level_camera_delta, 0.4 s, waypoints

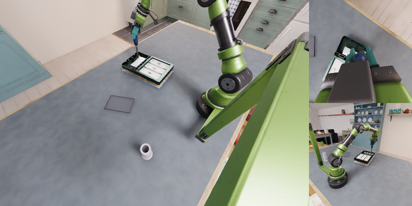R -131 337 722, -50 86 -2, -6 -1 100, 34. Camera 533, 0 84 55, 100 0 0

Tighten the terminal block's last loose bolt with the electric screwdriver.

R502470501499500500466
